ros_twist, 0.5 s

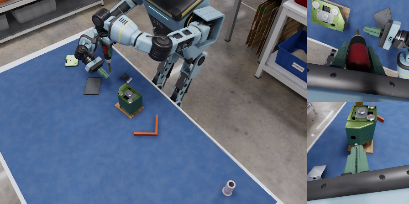R 509 -31 147, -23 88 -41, 93 33 18, 2. L 502 12 359, 0 0 -100, 21 -98 0, 37. Base. Camera 1018 1024 1329, -40 -48 -78, -78 63 1

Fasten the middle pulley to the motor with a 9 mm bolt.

right_twist: {linear: {x: -0.013, y: 0.050, z: 0.041}, angular: {x: 0.27, y: 0.36, z: -0.45}}
right_gripper: {position: 0.000}
left_twist: {linear: {x: 0.000, y: 0.000, z: 0.000}, angular: {x: 0.00, y: 0.00, z: 0.00}}
left_gripper: {position: 0.027}
cmd_vel: {linear: {x: 0.000, y: 0.000}, angular: {z: 0.000}}
